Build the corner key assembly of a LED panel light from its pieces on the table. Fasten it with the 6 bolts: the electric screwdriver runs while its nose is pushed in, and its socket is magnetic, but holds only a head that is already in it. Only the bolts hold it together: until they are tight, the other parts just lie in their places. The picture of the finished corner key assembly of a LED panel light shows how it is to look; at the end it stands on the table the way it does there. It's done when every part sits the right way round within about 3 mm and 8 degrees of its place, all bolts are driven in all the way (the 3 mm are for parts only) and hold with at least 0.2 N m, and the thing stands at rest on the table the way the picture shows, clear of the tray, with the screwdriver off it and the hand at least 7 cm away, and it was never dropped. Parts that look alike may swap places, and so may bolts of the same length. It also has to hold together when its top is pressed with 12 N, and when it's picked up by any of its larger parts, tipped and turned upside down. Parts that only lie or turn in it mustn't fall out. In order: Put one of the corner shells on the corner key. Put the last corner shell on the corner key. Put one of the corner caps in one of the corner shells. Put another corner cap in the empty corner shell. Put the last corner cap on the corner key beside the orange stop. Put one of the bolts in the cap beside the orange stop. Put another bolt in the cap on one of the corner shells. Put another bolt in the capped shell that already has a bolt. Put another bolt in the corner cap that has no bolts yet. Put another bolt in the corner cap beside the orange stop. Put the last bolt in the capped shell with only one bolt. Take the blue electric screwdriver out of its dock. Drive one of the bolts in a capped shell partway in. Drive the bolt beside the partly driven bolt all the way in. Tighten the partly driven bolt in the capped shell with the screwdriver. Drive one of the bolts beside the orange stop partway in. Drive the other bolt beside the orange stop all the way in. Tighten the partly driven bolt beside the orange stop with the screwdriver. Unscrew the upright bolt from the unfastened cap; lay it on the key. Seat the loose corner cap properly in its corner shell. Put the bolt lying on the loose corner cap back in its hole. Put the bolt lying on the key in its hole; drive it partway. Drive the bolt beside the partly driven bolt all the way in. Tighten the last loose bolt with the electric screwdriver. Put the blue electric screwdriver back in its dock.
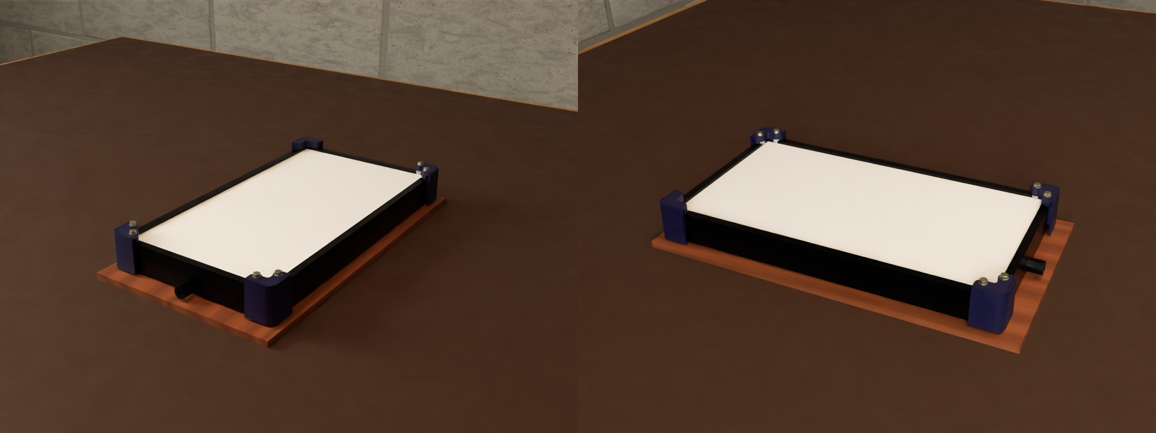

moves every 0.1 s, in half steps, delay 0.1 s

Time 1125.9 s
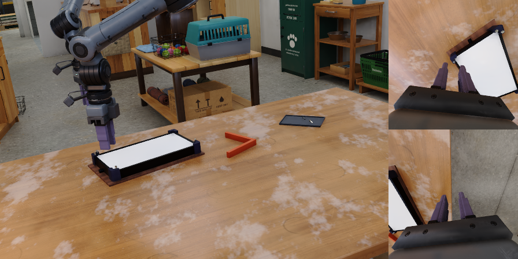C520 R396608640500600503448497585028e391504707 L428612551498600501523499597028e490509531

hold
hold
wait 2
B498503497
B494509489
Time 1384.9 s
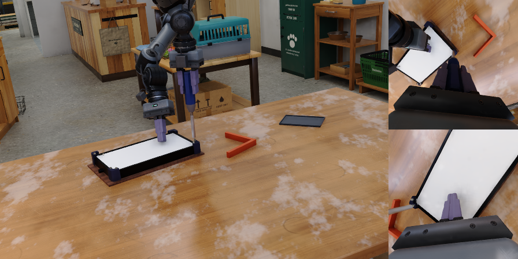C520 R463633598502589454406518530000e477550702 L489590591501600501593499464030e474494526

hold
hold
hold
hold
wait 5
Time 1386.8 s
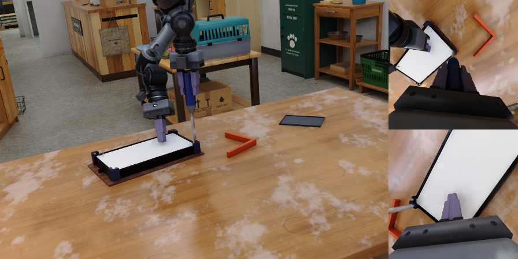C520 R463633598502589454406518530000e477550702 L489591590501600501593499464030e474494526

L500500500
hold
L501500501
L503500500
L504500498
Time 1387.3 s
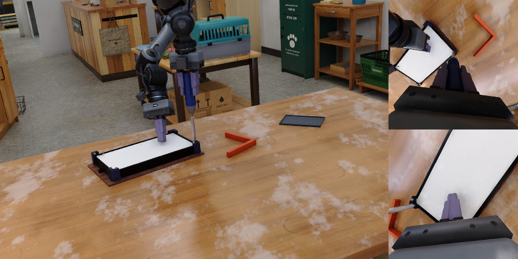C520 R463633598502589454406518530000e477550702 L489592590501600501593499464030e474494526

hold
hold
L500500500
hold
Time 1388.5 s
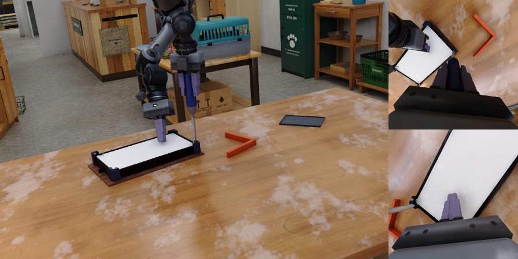C520 R463633598502589454406518530000e477550702 L489592590501600501593499464030e476498524

hold
hold
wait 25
L500502500
L500504500
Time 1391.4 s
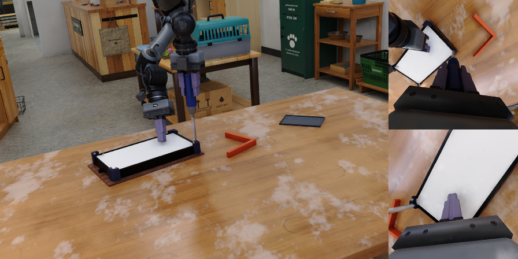C520 R463633598502589454406518530000e477550702 L489592590501600501593499464030e476498524

hold
L501504499
L501506499
hold
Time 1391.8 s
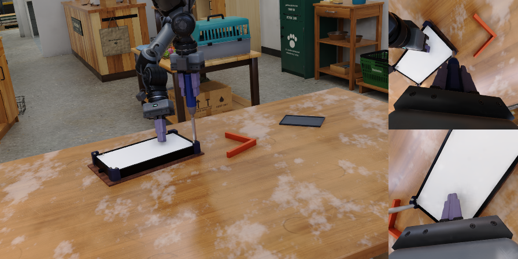C520 R463633598502589454406518530000e477550702 L489592590501600501593499464030e476498524

hold
hold
L500506500
hold
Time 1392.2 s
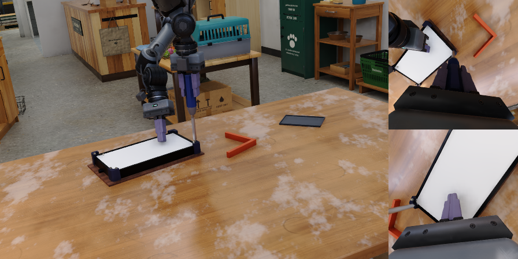C520 R463633598502589454406518530000e477550702 L489593590501600501593499464030e476498524

hold
hold
hold
L503506500
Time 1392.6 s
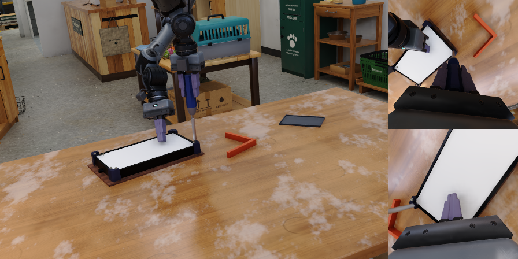C520 R463633598502589454406518530000e477550702 L489593590502600501593499464030e476498525

hold
hold
hold
hold
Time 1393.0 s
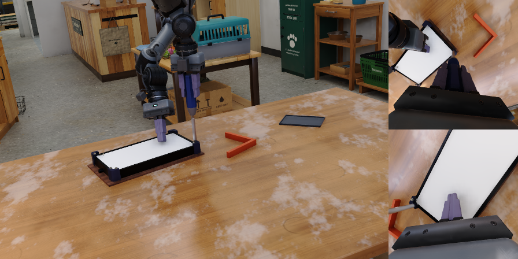C520 R463633598502589454406518530000e477550702 L489593590501600501593499464030e476498525

L500506500
hold
hold
hold
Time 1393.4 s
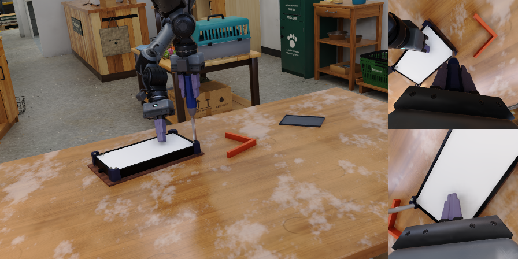C520 R463633598502589454406518530000e477550702 L489593590501600500593499464030e476498525

L501506499
hold
hold
hold
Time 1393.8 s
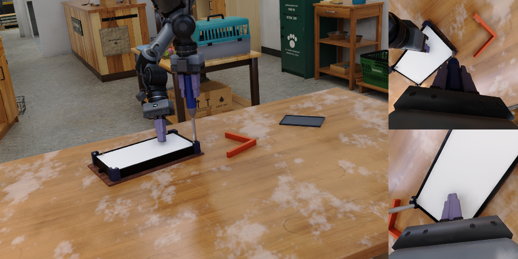C520 R463633598502589454406518530000e477550702 L489593590501600501593499464030e476499525

hold
hold
hold
L501506499
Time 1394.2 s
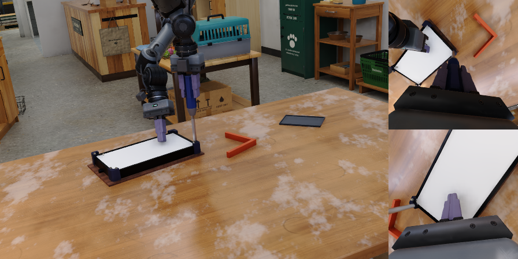C520 R463633598502589454406518530000e477550702 L489593590501600501593499464030e476499525

hold
hold
L501506501
hold
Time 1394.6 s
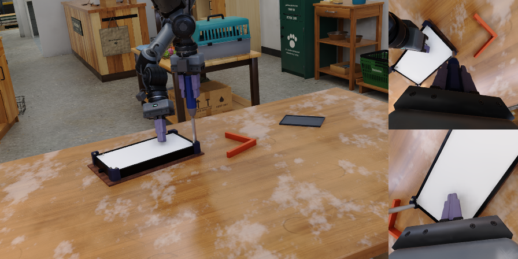C520 R463633598502589454406518530000e477550702 L489594590501600501593499464030e476499525

hold
L501506499
hold
hold
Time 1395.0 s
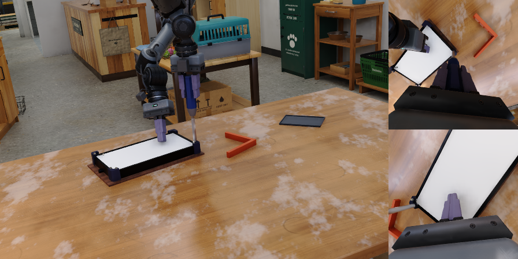C520 R463633598502589454406518530000e477550702 L489594590501600501593499464030e476499525

hold
hold
hold
hold
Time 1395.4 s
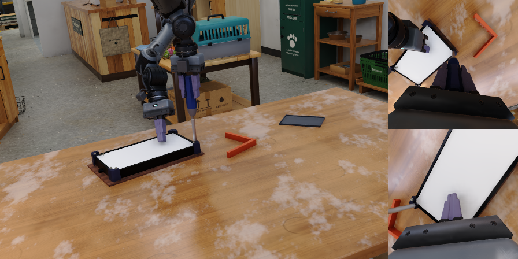C520 R463633598502589454406518530000e477550702 L489594590501600501593499464030e476499525

hold
L501506499
hold
hold
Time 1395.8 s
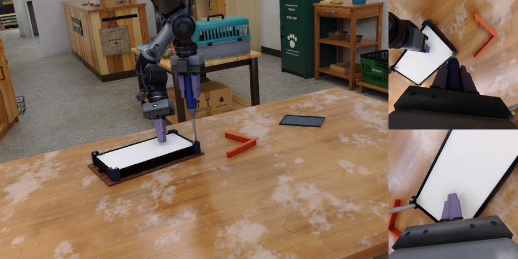C520 R463633598502589454406518530000e477550702 L489594590501600501593499464030e476499524

L501506501
hold
hold
L501506499
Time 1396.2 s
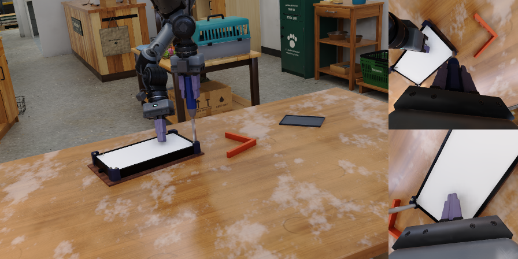C520 R463633598502589454406518530000e477550702 L489594590501600500593499464030e476499525

hold
hold
hold
hold
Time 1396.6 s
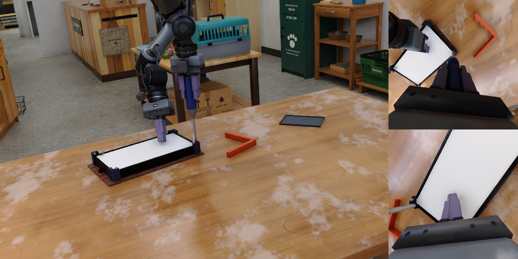C520 R463633598502589454406518530000e477550702 L489594590501600501594499465030e476499525

hold
L500508500
hold
L501504499
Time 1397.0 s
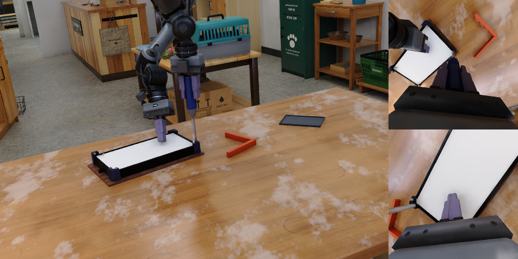C520 R463633598502589454406518530000e477550702 L489594590502600501593499464030e476499525

L503504500
hold
L500508500
hold
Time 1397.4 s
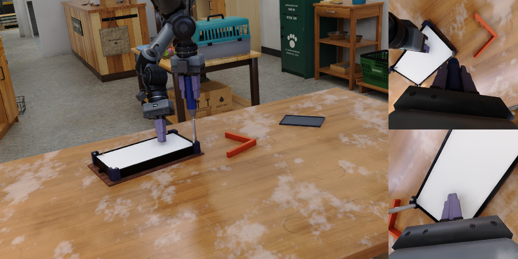C520 R463633598502589454406518530000e477550702 L489594590501600501593499464030e476499525

hold
hold
hold
hold
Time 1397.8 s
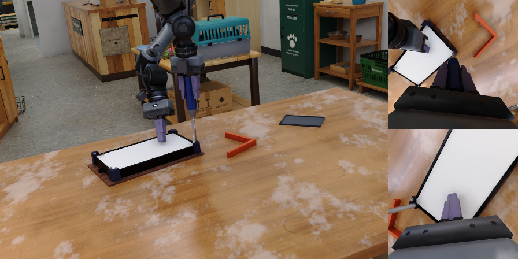C520 R463633598502589454406518530000e477550702 L489594590502600501593499464030e476499525

hold
hold
hold
hold
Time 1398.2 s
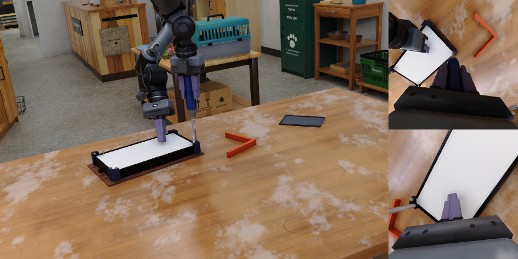C520 R463633598502589454406518530000e477550702 L489594590502600501593499464030e476499525

hold
hold
Le548588474
hold
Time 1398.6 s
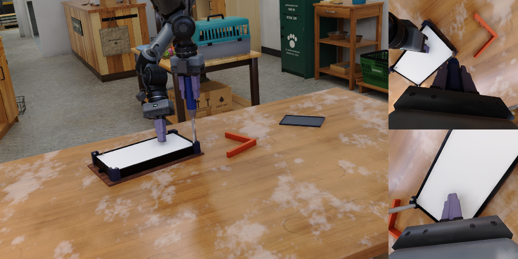C520 R463633598502589455406518530000e477550702 L489594590502600500593499464030e480507523

L503508497
hold
hold
hold
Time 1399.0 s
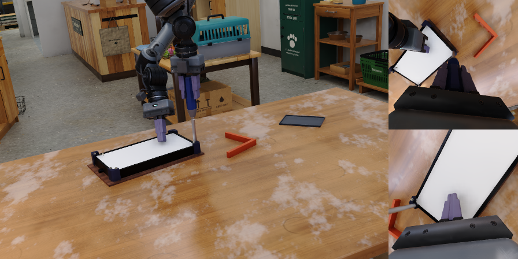C520 R463633598502589454406518530000e477550702 L489594590501600501593499464030e482510521

hold
hold
hold
hold
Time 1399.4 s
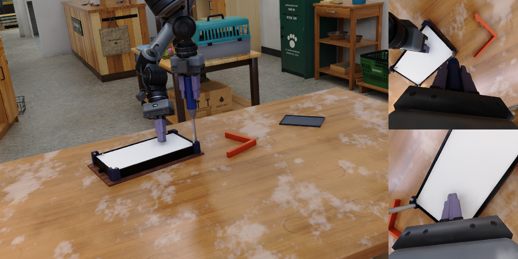C520 R463633598502589454406518530000e477550702 L489594590501600501593499464030e482510521

hold
hold
hold
hold
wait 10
